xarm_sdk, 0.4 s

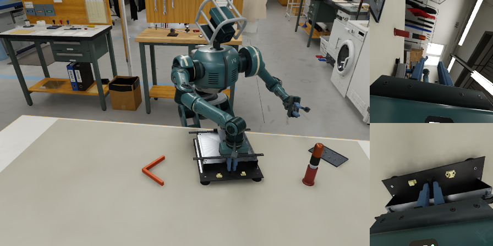R 629 -213 59, 0 0 -100, -28 -96 0, 12. L 464 253 148, 84 -48 26, -22 14 97, 33. Base. Camera 1363 -692 822, -80 29 -53, 36 93 -2
right.set_servo_cartesian([629.1, -213.5, 59.3, 179.9, -0.1, -16.4])
right.set_gripper_position(89)
left.set_servo_cartesian([464.4, 253.4, 147.9, 74.8, 0.3, 59.8])
left.set_gripper_position(254)
base.move(0.0, 0.0, 0.0)

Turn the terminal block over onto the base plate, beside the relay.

right.set_servo_cartesian([629.6, -213.5, 42.8, 179.8, -0.5, -16.5])
right.set_gripper_position(66)
left.set_servo_cartesian([464.5, 253.5, 147.8, 74.8, 0.3, 59.8])
